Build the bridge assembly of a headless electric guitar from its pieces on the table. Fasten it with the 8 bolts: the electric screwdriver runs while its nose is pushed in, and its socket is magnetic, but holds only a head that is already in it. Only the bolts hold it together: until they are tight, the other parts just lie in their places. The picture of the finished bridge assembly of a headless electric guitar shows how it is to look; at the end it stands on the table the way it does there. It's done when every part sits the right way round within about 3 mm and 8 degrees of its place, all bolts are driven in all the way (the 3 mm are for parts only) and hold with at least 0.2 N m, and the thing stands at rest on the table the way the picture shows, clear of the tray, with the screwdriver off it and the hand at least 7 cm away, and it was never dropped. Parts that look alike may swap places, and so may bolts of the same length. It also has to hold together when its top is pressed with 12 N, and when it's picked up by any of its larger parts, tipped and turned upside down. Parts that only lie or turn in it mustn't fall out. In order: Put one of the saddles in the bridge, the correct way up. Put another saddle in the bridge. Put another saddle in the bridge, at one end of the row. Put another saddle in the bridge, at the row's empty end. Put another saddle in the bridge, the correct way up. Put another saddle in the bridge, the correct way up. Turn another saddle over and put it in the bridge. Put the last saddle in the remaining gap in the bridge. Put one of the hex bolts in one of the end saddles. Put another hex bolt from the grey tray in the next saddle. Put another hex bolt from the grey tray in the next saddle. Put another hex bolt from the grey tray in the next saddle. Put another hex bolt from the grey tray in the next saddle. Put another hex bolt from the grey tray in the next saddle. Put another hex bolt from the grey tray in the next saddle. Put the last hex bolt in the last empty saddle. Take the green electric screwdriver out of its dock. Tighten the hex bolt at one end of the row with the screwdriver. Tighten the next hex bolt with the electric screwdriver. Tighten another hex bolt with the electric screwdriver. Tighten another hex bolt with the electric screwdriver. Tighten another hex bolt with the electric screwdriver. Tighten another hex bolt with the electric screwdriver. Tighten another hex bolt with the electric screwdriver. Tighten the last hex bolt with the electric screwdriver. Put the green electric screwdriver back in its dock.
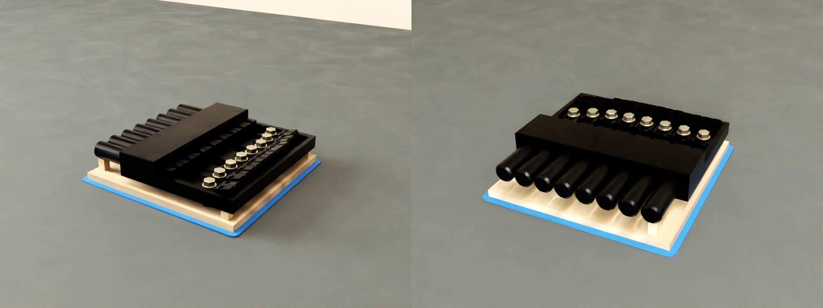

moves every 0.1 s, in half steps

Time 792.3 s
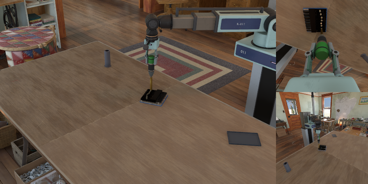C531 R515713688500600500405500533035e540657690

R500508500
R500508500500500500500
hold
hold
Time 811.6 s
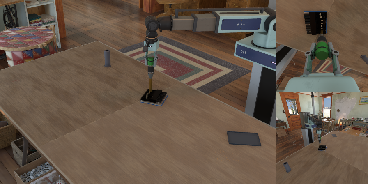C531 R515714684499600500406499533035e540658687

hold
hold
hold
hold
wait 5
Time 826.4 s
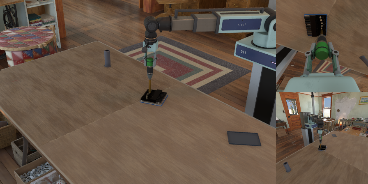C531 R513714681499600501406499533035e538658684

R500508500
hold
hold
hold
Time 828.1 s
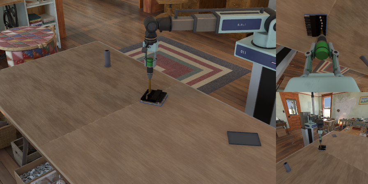C531 R513714681499600501406499533035e538658684

hold
hold
hold
hold
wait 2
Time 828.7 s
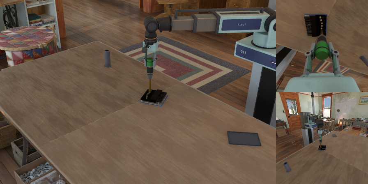C531 R513714681499600501406499533035e538658684

hold
hold
hold
hold
hold
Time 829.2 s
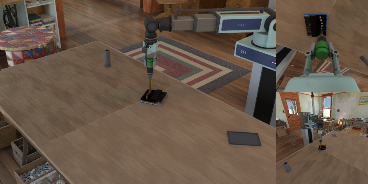C531 R513714681499600501406499533035e538658684

hold
hold
hold
hold
hold
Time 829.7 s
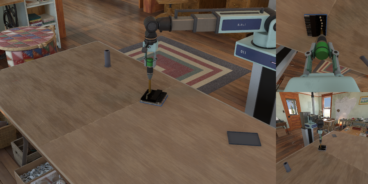C531 R513714681499600501406499533035e538658684

hold
hold
hold
hold
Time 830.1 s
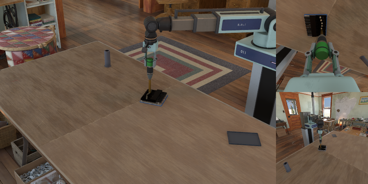C531 R513714681499600501406499533035e538658684

hold
hold
hold
hold
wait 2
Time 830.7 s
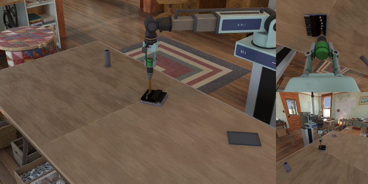C531 R513714681499600501406499533035e538658684

hold
hold
hold
hold
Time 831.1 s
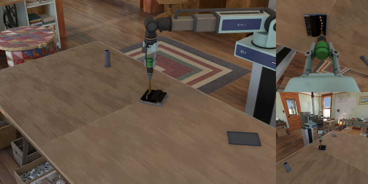C531 R513714681499600501406499533035e538658684

hold
R500502500
R500494500
R500484500
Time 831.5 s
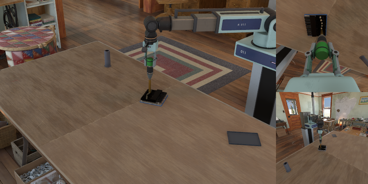C531 R513713681499600501406499533035e538657684

R502476498
R507474495501500504500
R512478492502500509500
R520490486505500513500
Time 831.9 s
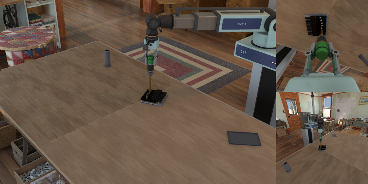C531 R514710680497600501406496533035e540655684

R529498482506500518500
R533502481506500518500
R531502482504500517500
R519500488504500511500
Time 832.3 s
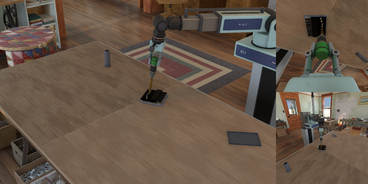C531 R519710677486599505407486532035e551655680

R510500494
hold
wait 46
R500498498
R497498495
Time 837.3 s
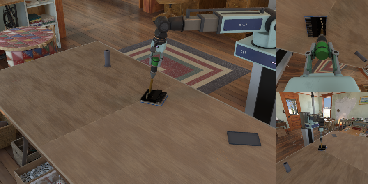C531 R520710676485599506407484532035e553656679

R493498494498500498500
R491498494
R495500497
R498502500
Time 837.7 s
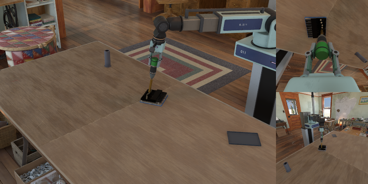C531 R519711676486599505407485533035e551656678

R500504500
R500504500
R500504500
R502504498502500502500
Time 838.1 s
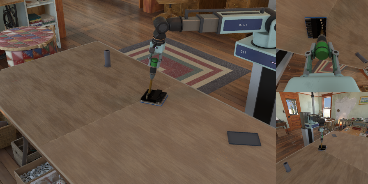C531 R519712676486599505407486533035e551656678

R502506498
R502508498
R500510500
R498512500
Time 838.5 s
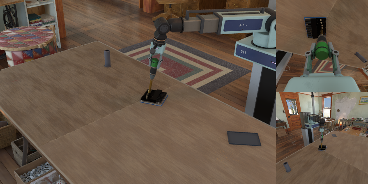C531 R519712675485599506407484532035e552657677

R498512500
hold
R498508502
R496502501498500498500
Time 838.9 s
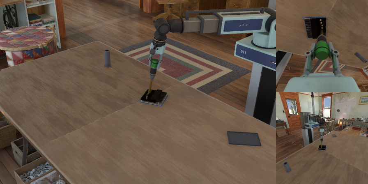C531 R519713675485599506407484532035e552658677

R493498503497500495500
R489498502497500493500
R489498504497500493500
R487500503497500493500
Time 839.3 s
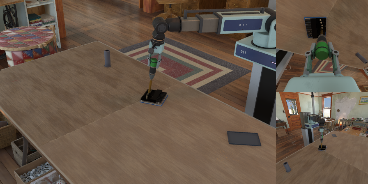C531 R518712676488599505406487533035e549657678

R487500503495500493500
R487500505496500491500
R487500505496500491500
R487500505
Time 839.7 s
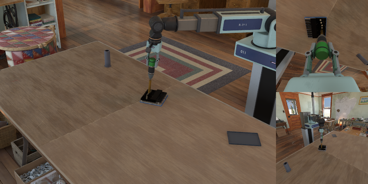C531 R516711676492600503406492533035e545656679

R487500505497500493500
R487502503497500493500
R487502503496500491500
R487502503496500491500
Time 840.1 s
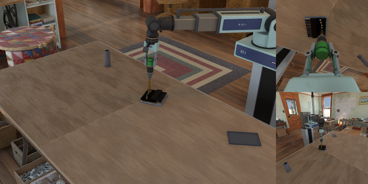C531 R513711677496600502406496533035e540656680

R489504504
R493506503
R498510502
R500512500
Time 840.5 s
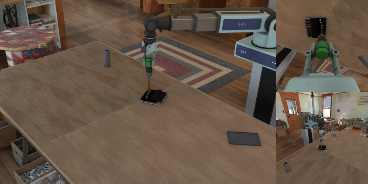C531 R512712678499600501406499533035e537656681

R500512500
hold
R498508502
hold
